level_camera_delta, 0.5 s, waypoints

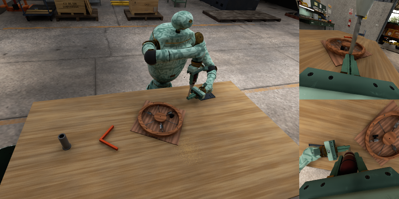R 339 630 915, 6 99 -8, -78 -1 -63, 35. L 344 787 922, -83 8 -56, -56 0 83, 2. Base. Camera 1631, 4 66 75, 100 -6 0

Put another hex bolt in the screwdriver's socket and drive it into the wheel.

R499500500500467499490 L500500500500500500498
